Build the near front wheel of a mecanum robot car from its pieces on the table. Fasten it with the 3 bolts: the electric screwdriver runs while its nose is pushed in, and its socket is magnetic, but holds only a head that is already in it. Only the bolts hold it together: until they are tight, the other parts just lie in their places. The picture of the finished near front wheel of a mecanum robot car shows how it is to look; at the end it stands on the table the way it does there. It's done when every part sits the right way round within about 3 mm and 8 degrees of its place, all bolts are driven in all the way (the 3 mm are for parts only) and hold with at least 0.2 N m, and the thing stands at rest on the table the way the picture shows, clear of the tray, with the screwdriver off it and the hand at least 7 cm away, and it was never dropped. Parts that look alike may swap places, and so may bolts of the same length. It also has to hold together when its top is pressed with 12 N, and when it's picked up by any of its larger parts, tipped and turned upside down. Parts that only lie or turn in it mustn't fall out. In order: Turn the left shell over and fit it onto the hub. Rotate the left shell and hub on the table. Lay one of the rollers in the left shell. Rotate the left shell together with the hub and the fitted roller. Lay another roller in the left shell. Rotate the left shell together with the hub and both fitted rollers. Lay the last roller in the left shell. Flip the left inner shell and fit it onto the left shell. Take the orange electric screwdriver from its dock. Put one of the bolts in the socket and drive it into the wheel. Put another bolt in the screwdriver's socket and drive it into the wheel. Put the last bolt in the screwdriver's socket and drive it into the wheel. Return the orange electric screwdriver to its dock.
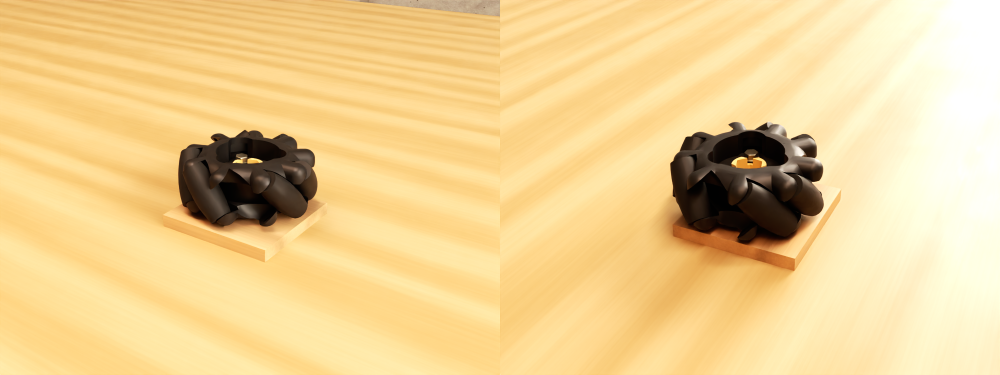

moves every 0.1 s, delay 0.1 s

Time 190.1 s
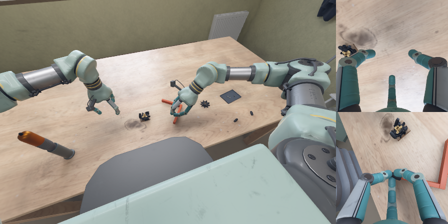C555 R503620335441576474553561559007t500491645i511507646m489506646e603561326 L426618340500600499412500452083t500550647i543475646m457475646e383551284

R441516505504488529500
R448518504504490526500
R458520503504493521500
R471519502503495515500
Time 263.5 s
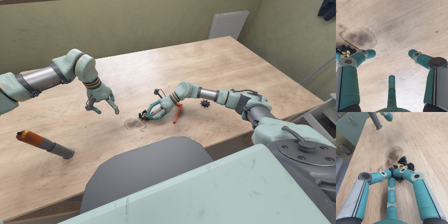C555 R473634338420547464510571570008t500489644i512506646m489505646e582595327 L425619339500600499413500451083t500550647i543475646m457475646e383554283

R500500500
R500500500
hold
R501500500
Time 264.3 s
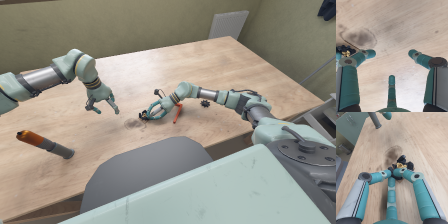C555 R473635338420548464510570570008t500489644i512505646m489505645e582596327 L424619339500600499413500451083t500550647i543475646m457475646e383554283

hold
hold
hold
hold
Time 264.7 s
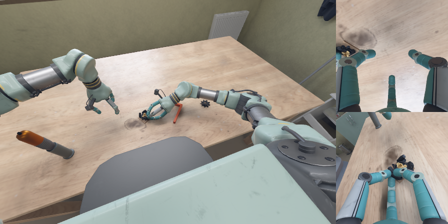C555 R473635338420548464510570570008t500489644i512505645m489505645e582596327 L424619339500600499413500451083t500550647i543475646m457475646e383554283

hold
hold
hold
hold
hold
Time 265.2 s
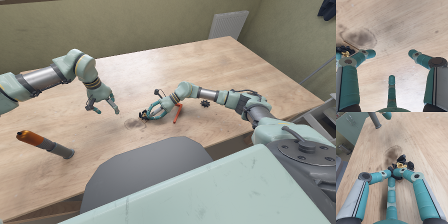C555 R473635338420548464511570570008t500489644i512505645m489505645e582596327 L425619339500600499413500451083t500550647i543475646m457475646e383554283

hold
Rt500500501
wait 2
Rt500501499
hold
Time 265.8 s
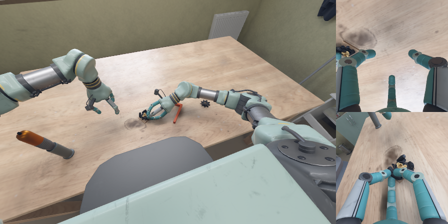C555 R473635338420548464511570570008t500489645i512505645m489505645e582596327 L425619339500600499413500451083t500550647i543475646m457475646e383554283

hold
Rm508498496
hold
hold
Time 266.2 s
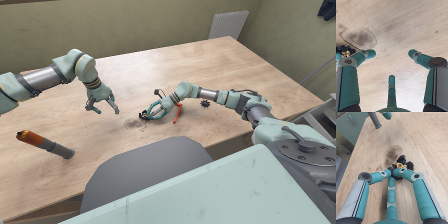C555 R473635338420548464511570570008t500489645i512505645m489504645e582596327 L425619339500600499413500451083t500550647i543475646m457475646e383554283

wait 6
Rm508499497
hold
hold
Ri492498496m508499496
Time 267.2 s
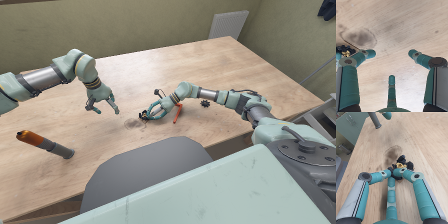C555 R473635338420548464511570570008t500489645i512505645m489504645e582596327 L425619339500600499413500451083t500550647i543475646m457475646e383554283

hold
hold
R500498499
R499497498
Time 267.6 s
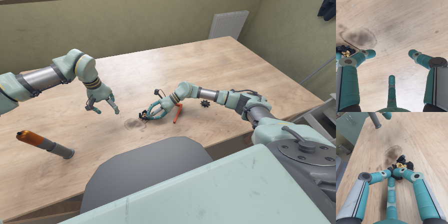C555 R473635338420548464511570570008t500489645i512505645m490504645e582596327 L425619339500600499413500451083t500550647i543475646m457475646e383554283

R499496498
R499496498
R500497499
R500499500
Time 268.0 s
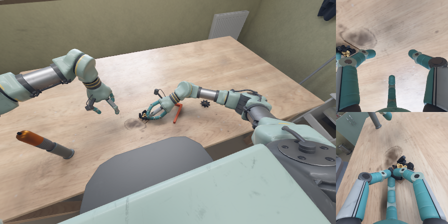C555 R473635338420548464511570570008t500489645i512505645m490504645e582595327 L425619339500600499413500451083t500550647i543475646m457475646e383554283

hold
R500500500
hold
R500500500m508499497
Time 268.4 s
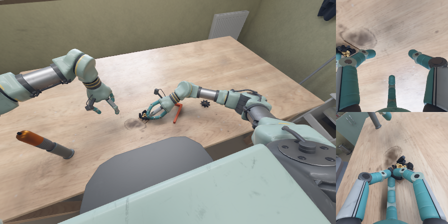C555 R473635338420548464511570570008t500489645i512505645m490504645e582595327 L425619339500600499413500451083t500550647i543475646m457475646e383554283

hold
hold
Ri491499497
hold
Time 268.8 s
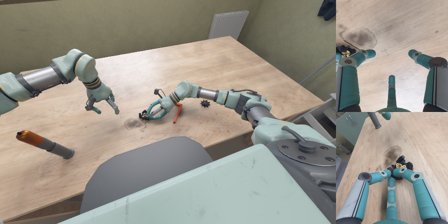C555 R473635338420548464511570570008t500489645i512505645m489504645e582596327 L425619339500600499413500451083t500550647i543475646m457475646e383554283

hold
hold
hold
hold
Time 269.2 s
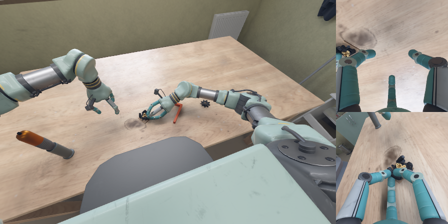C555 R473635338420548464511570570008t500489645i512505646m489504646e582596327 L425619339500600499413500451083t500550647i543475646m457475646e383554283

hold
hold
hold
hold
hold
hold
hold
Ri491498496
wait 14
Ri493498497m506500498
Ri498499499m502500499
Rt500499500i501500500m499500500
Rt500497500i502501500m498501500
Rt500497500i502502500m498502500
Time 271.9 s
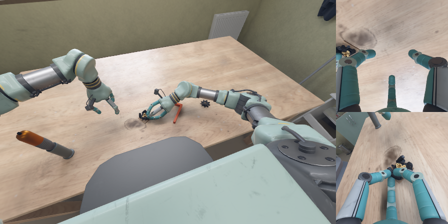C555 R473635338420548464511570570009t500489645i513505646m488504646e582596327 L425619339500600499413500451083t500550647i543475646m457475646e383554283

Rt500498500
hold
hold
hold
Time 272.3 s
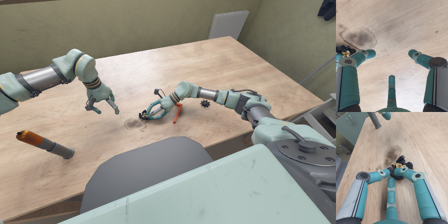C555 R473635338420548464511570570013t500486645i514506646m487505645e582596327 L425619339500600499413500451083t500550647i543475646m457475646e383554283

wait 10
Ri501501500
hold
hold
hold
hold
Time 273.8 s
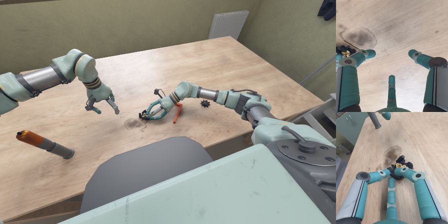C555 R473635338420548464511570570014t500486645i515507646m487506646e582596327 L425619339500600499413500451083t500550647i543475646m457475646e383554283

hold
hold
Ri500501500
hold
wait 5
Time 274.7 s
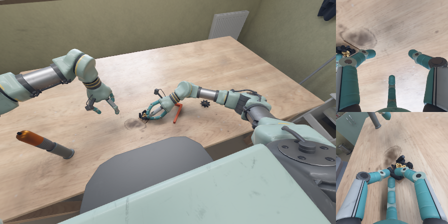C555 R473635338420548464511570570014t500486645i515507646m487506646e582596327 L425619339500600499413500451083t500550647i543475646m457475646e383554283

hold
hold
hold
hold
Ri500500501
hold
hold
hold
hold
hold
hold
Ri500500499
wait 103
R501498499 L501499500
R502497499 L502498502
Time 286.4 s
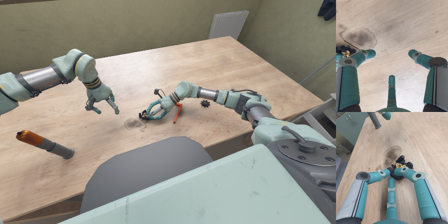C555 R473635338420548464511570570014t500486645i515506646m487506646e582596327 L425619339500600499413500451083t500550647i543475646m457475646e383554283

R505495500 L503498504
R507493502i501501500m499501500 L503498505
R509490503t500498502i501502501m498502501 L502498504
R510488503t500497502
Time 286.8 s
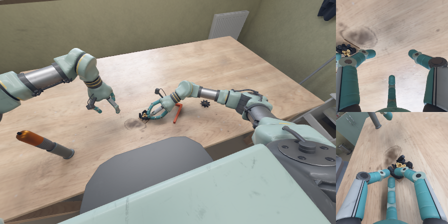C555 R474634339420548464511570570014t500486645i515507646m486506646e583595327 L425618340500600499413500451083t500550647i543475646m457475646e384554284

R510484503m499502501
R510479503t500497500i501501500m498502500
R514474504499500499500t500489500i508505500m491506500
R518472503497501497500t500487500i510507500m489507500
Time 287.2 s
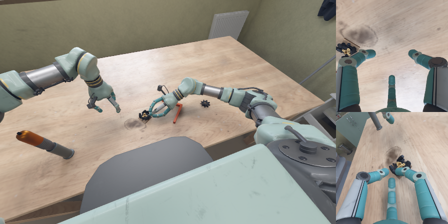C555 R478630340420548464511570570019t500483646i516508646m485508647e586592327 L425618341500600499413500451083t500550647i543475646m457475646e384554284

R530474502492503493500
R542478501488504488500
R554485501484505484500
R561489500481506481500
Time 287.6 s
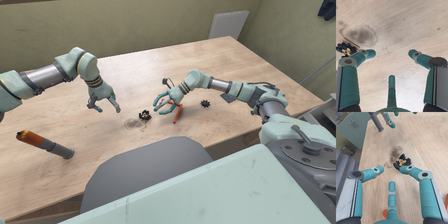C555 R487622342423551463517574565043t500470646i525515646m475515647e592585327 L426618341500600499413500451083t500550647i543475646m457475646e384554284

R564493500480507480500 L500499499
R566494500480508479500
R566495500481509478500
R567496500482509477500
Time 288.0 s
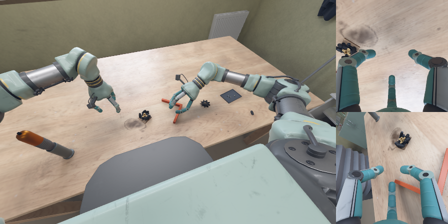C555 R508619342432559456539580546044t500470646i526515647m474515647e602576324 L425618341500600499413500451083t500550647i543475646m457475646e384554284

R567497500482509477500
R567497500483510477500
R566498500484510476500
R566500500485511475500
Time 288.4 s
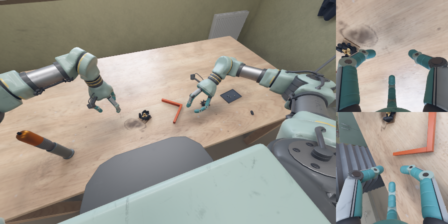C555 R530619343443566451563574524044t500470646i526515647m474515647e610568320 L425618341500600499413500451083t500550647i543475646m457475646e384554284

R565501500486511475500
R566502500487511475500
R566503499488512475500
R566504500488512474500
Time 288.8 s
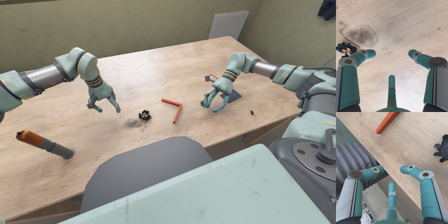C555 R553620344456571446584555504044t500470646i526515647m474515647e615563316 L425618341500600499413500451083t500550647i543475646m457475646e384554284

R566506499489512474500
R566507499490512474500
R566508499492513474500
R566508500493513473500
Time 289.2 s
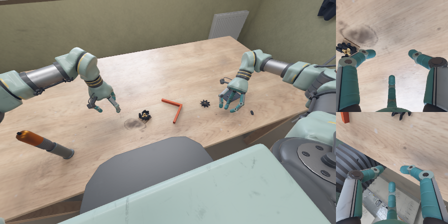C555 R576622344469575442595528485044t500470646i526515647m474515647e618559313 L425618341500600499413500451083t500550647i543475646m457475646e384554284

R567510500494513473500
R567511500494513473500
R565512500495513474500
R561513500496512475500
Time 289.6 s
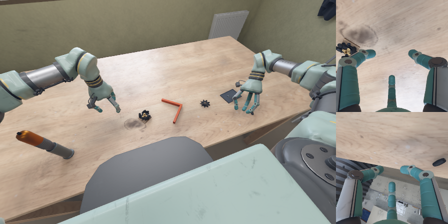C555 R598626345483578440595497469044t500470646i526515647m474515647e618558313 L425618341500600499413500451083t500550647i543475646m457475646e384554284

R549515499498510479500
R535518499498507484500
R521517498499503490500
R509514499500501495500
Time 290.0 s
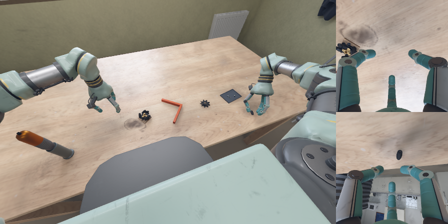C555 R616631345494579438586473457044t500470646i526515647m474515647e616560315 L425618341500600499413500451083t500550647i543475646m457475646e384554284

R503509499
hold
hold
hold
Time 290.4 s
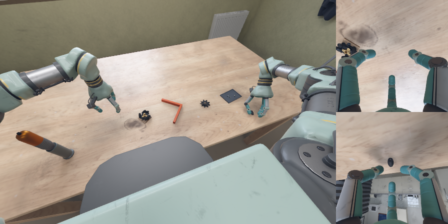C555 R619635345497579438585469457044t500470646i526515647m474515647e615562316 L425618341500600499413500451083t500550647i543475646m457475646e384554284

hold
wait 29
L501499499500504500500
L504499499500509500500
L509498499500518500500
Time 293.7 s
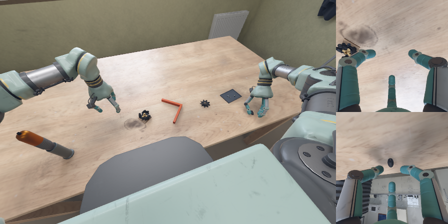C555 R619635345497579438585469457044t500470646i526515647m474515647e615562316 L425618341500600499412500453083t500550647i543475646m457475646e384554284

L513498498500526500500
L516498498500533500500
L517499498500536500500
L518499499500537500500
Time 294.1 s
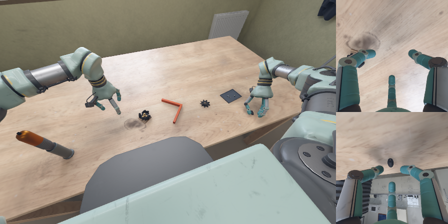C555 R619635345497579438585469457044t500470646i526515647m474515647e615562316 L430618341500600499402500481083t500550647i543475646m457475646e386553286

L519499498500538500500
L519499498500538499500
L519499498500538499500
R499498498 L519499499500538499500
